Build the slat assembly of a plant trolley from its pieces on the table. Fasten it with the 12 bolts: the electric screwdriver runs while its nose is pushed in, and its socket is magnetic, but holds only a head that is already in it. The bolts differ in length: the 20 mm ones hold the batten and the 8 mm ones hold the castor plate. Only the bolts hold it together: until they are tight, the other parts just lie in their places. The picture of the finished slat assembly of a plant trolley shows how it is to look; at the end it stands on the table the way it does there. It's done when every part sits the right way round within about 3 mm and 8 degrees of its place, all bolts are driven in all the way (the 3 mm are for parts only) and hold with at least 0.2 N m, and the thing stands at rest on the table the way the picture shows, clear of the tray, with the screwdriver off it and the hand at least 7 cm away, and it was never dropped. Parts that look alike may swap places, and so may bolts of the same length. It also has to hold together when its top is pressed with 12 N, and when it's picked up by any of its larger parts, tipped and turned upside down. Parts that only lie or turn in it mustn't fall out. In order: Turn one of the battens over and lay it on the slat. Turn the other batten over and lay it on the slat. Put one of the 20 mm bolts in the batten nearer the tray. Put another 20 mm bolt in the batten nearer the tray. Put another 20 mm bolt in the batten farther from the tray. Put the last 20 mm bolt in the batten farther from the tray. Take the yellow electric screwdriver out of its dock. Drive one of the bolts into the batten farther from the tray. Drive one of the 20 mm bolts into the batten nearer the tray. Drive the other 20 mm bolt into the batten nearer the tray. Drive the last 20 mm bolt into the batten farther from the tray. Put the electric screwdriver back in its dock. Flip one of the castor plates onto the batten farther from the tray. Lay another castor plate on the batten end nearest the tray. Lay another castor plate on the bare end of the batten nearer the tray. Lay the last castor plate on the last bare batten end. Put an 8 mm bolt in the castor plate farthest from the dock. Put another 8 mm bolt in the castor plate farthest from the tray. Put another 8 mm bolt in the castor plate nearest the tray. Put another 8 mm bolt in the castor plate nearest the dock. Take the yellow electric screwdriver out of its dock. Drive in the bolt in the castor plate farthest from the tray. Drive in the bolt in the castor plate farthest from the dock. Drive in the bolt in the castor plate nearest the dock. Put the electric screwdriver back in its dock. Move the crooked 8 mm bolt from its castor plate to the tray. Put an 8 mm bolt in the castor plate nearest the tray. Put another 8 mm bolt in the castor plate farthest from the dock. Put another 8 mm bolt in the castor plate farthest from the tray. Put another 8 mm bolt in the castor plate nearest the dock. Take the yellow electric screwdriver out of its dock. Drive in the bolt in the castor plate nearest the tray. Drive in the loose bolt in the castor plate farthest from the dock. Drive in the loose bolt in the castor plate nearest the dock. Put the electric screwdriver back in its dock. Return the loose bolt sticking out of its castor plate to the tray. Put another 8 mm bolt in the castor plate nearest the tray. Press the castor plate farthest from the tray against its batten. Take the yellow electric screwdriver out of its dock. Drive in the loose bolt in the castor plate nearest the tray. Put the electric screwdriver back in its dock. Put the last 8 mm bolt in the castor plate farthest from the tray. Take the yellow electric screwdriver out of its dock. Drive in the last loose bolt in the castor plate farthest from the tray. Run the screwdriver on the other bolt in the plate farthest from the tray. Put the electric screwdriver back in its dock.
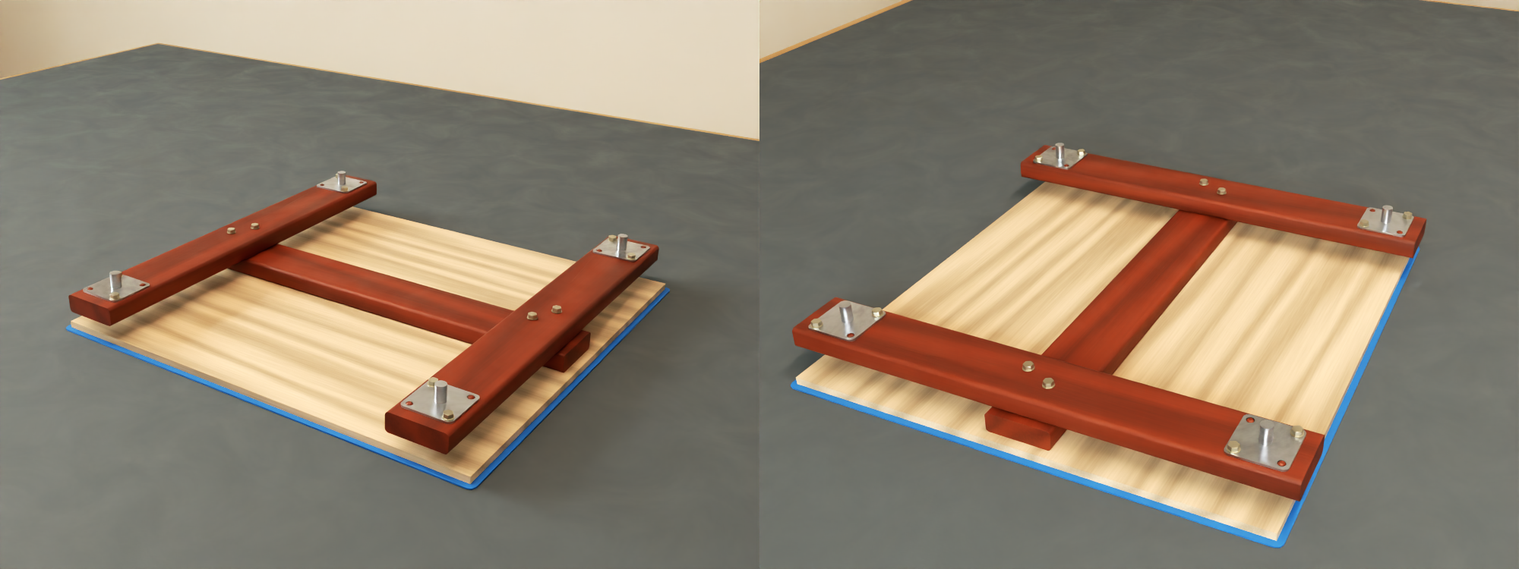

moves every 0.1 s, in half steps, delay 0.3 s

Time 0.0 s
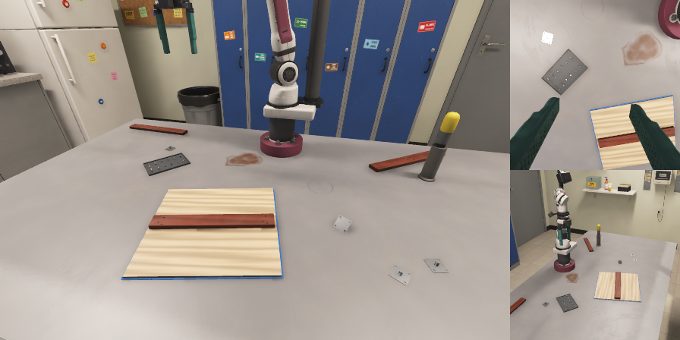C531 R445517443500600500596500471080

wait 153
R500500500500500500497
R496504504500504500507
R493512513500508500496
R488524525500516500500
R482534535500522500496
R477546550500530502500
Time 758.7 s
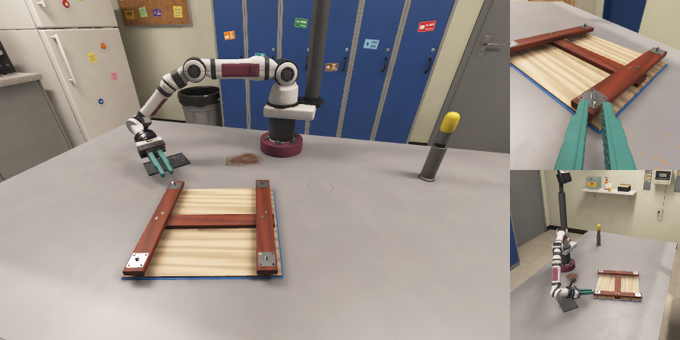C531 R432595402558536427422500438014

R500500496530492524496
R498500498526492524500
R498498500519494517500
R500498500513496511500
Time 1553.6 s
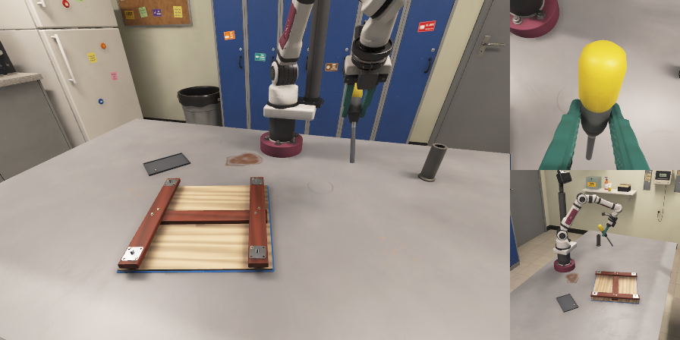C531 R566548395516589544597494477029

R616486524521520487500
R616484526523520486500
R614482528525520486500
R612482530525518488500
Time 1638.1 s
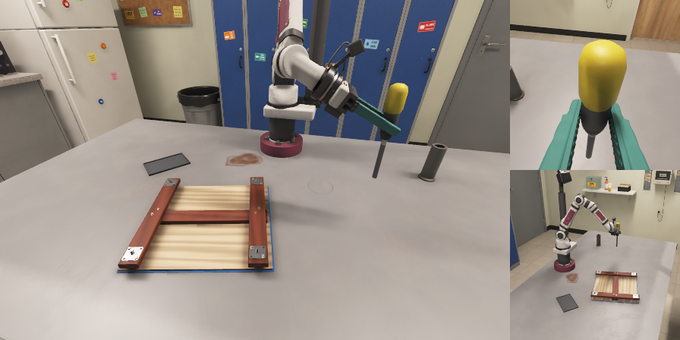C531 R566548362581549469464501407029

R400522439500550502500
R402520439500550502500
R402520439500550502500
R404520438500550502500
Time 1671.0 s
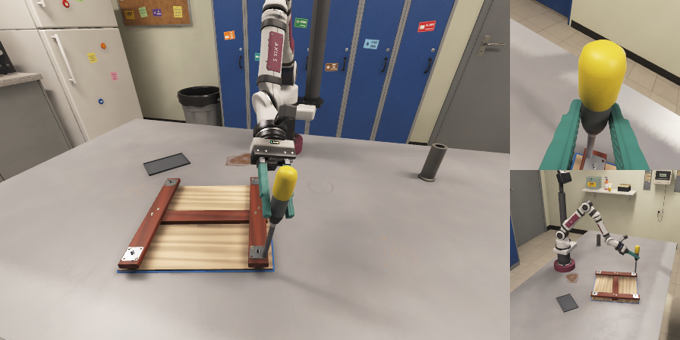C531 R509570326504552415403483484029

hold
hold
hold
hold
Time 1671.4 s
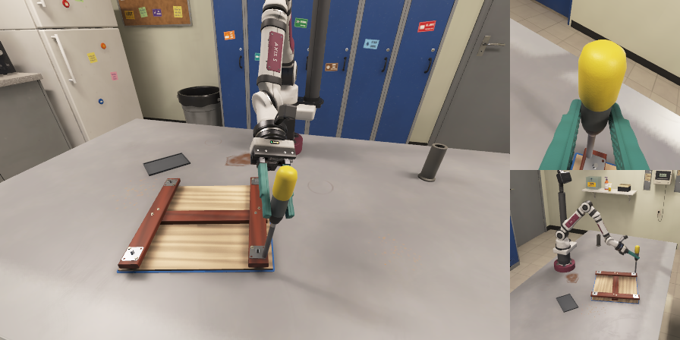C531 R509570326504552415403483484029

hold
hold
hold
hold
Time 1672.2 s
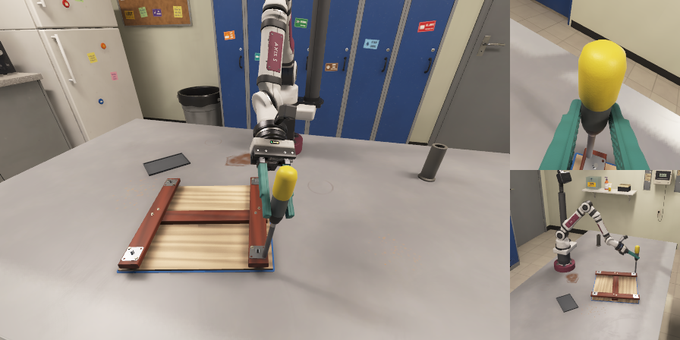C531 R509570326504552415403483484029

hold
hold
hold
hold
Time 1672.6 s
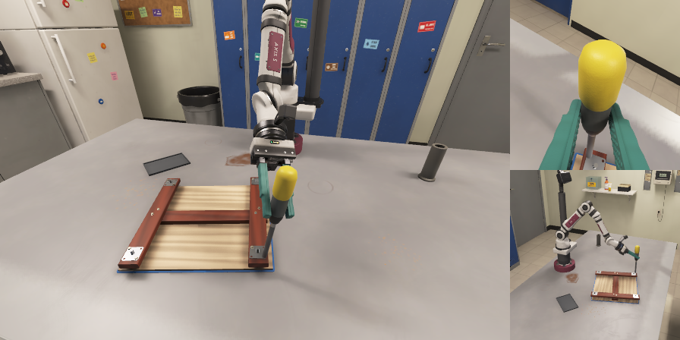C531 R509570326504552415403483484029

hold
hold
hold
hold
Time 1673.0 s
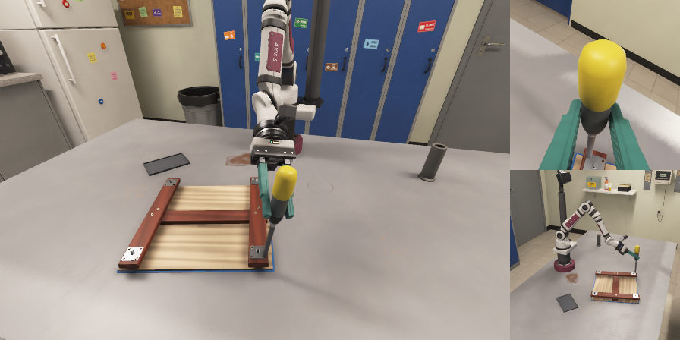C531 R509570326504552415403483484029

hold
hold
hold
hold
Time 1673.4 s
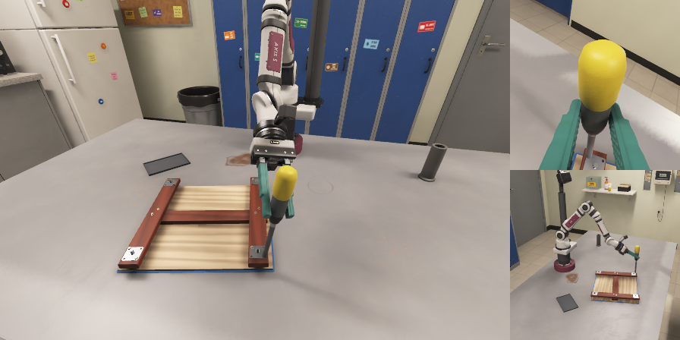C531 R509570326504552415403483484029

hold
hold
hold
hold
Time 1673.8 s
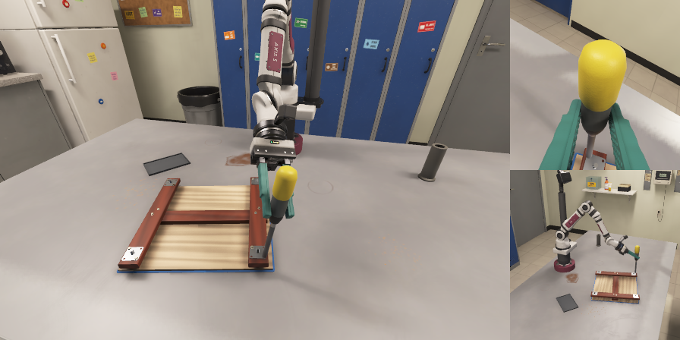C531 R509570326504552415403483484029

hold
hold
hold
hold
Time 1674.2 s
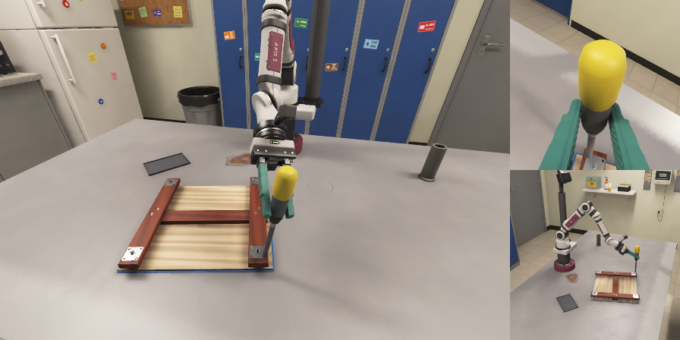C531 R509570326504552415403483484029

hold
hold
hold
hold
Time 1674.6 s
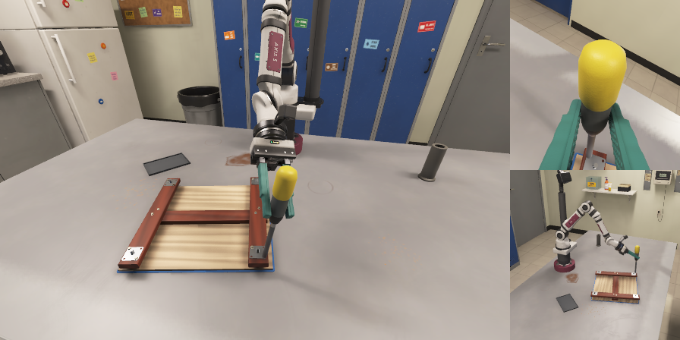C531 R509570326504552415403483484029

hold
hold
hold
hold
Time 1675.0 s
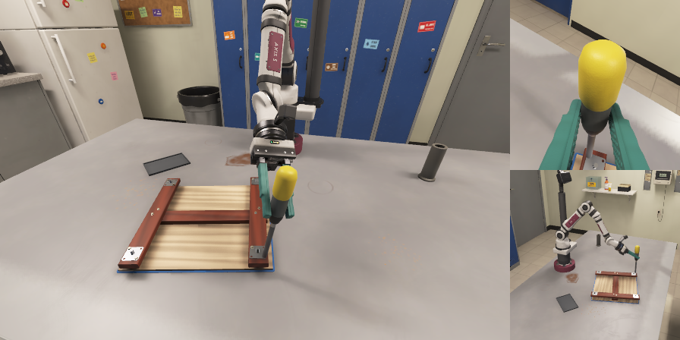C531 R509570326504552415403483484029

hold
hold
hold
hold
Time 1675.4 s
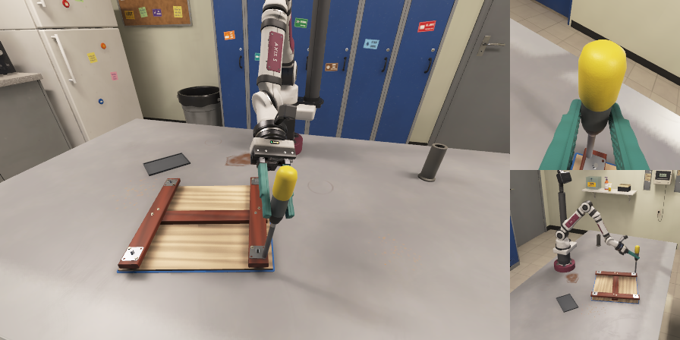C531 R509570326504552415403483484029

hold
hold
hold
hold
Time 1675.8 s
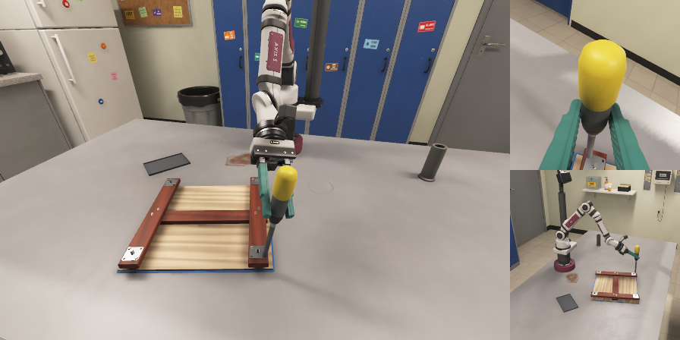C531 R509570326504552415403483484029

hold
hold
R500502500
hold
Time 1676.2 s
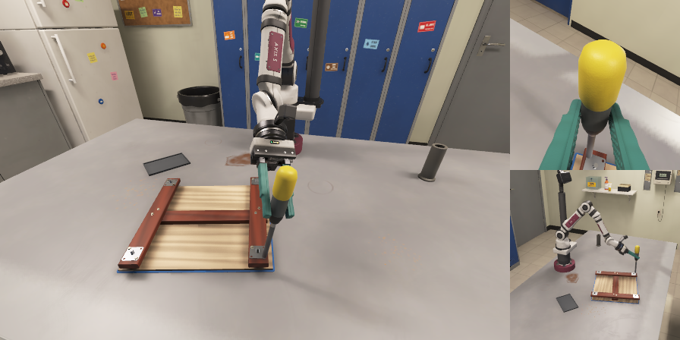C531 R509570326504552415403483484029

hold
R500502500500500496500
hold
R500502500
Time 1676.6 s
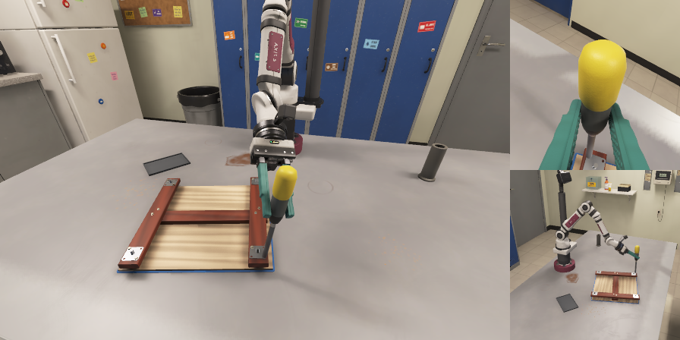C531 R509570326505552415403483484029

hold
R500502500
R500502500500500496500
R498502500
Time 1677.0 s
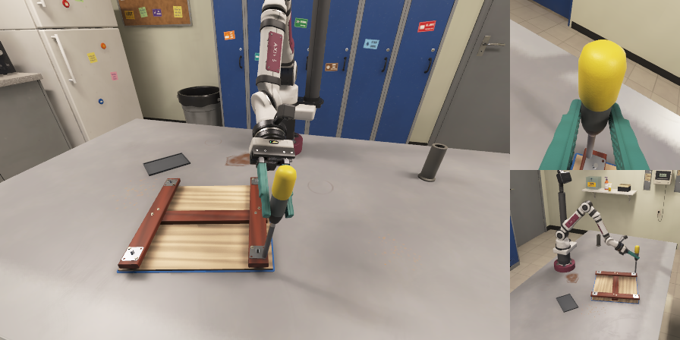C531 R509570326505551414403484484029

hold
R500502500500500496500
R500502500
R500500500
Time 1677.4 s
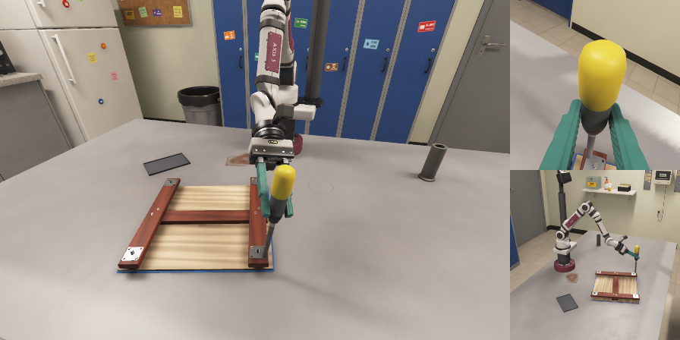C531 R508570326506551414402484484029

hold
R498502498502500496500
hold
R500502500500500496500
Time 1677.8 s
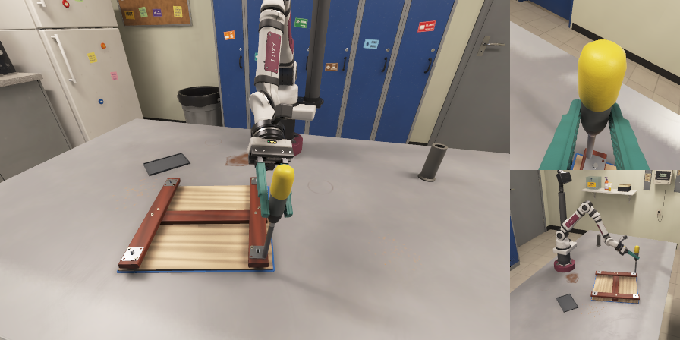C531 R508569326506551414402485484029

R500500502
hold
hold
hold
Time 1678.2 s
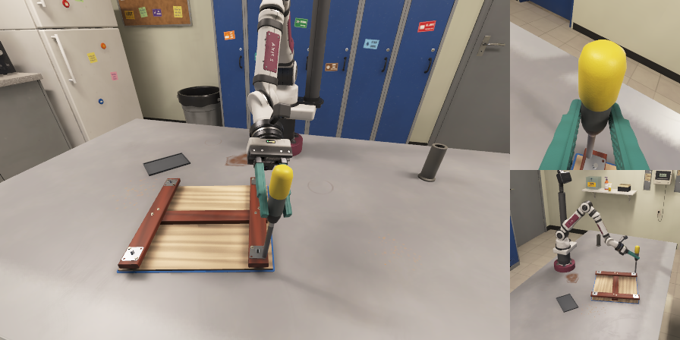C531 R508569326507551414402486484029

R500500500500500496500
hold
R500502500
R500502500
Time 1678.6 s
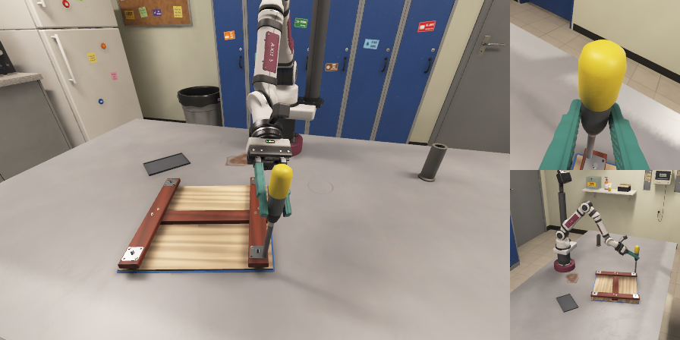C531 R508569326507551414402487484029

R500502500502500496500
R498502500
R498502500500500496500
hold
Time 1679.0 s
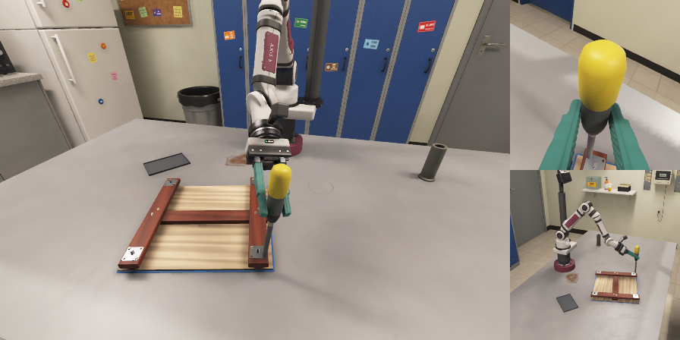C531 R507569326507551414402487484029

hold
hold
R498500502502500496500
hold
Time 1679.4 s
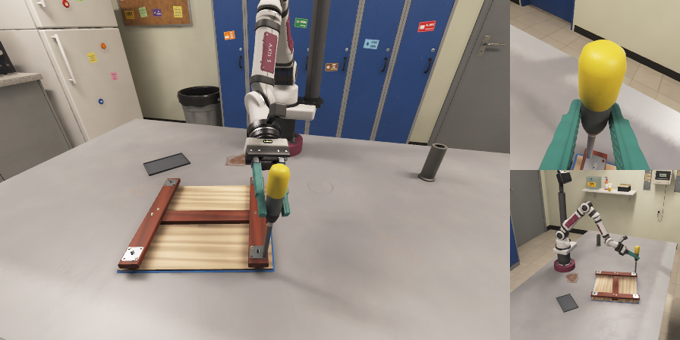C531 R507569326508551414402489484029

R498502500
R500502500500500498500
hold
hold
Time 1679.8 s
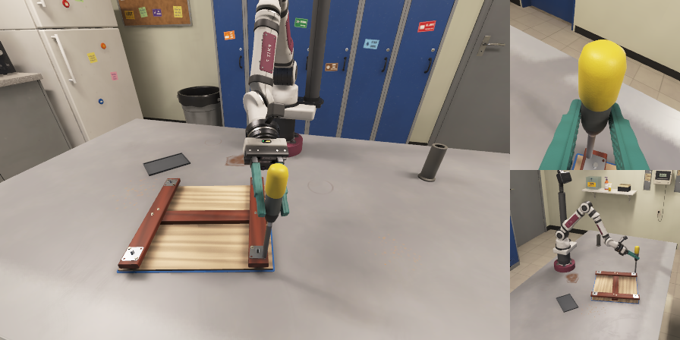C531 R507569326509551414402490484029

R500502498502500498500
R500502498502500496500
hold
R500502500
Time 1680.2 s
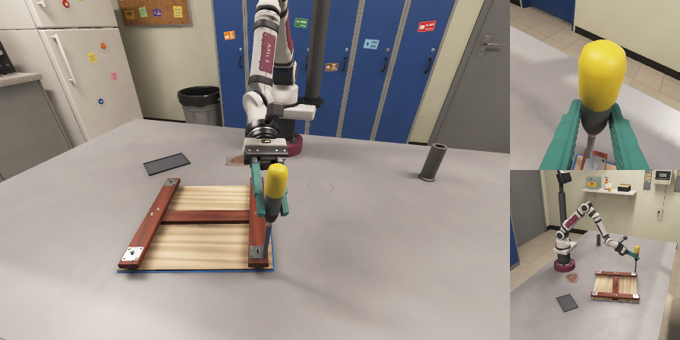C531 R507569326509551414402490484029

hold
R500502498500500496500
hold
R500502500
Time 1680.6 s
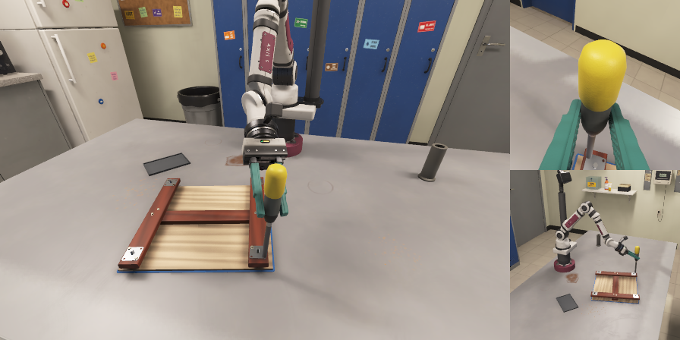C531 R506569326509551415402491484029

hold
R500502500500500496500
R498502500
hold
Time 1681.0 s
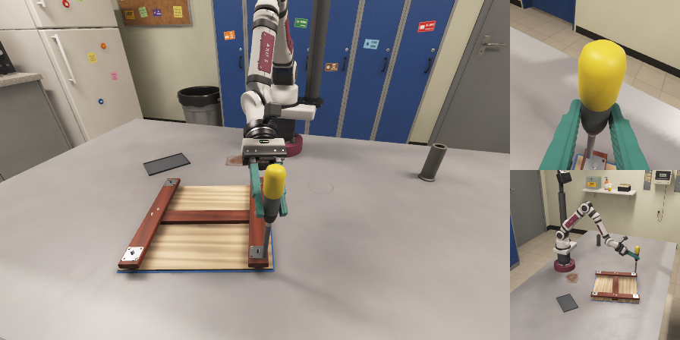C531 R506569326510551414402492484029

hold
hold
hold
hold
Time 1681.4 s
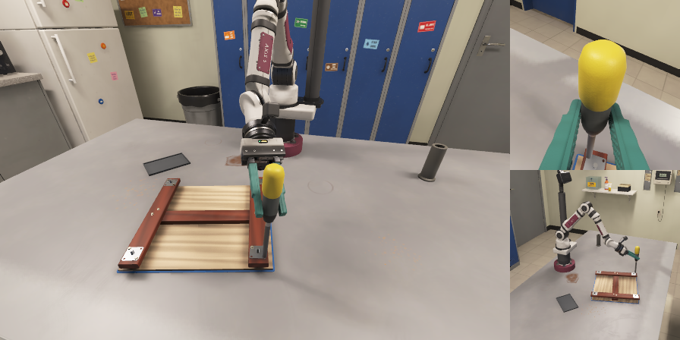C531 R506569326510551414402493484029

hold
hold
hold
hold
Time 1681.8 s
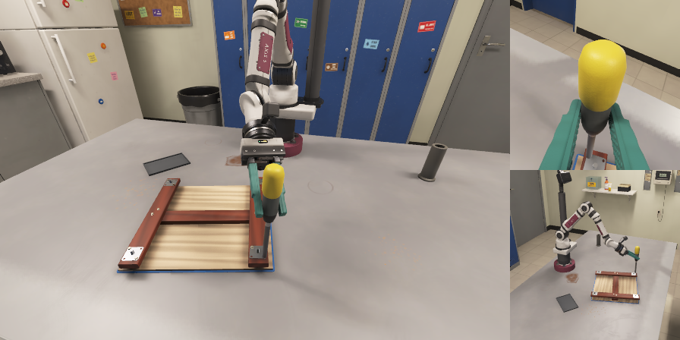C531 R506569326510551414402493484029

hold
hold
hold
R500502500500500498500
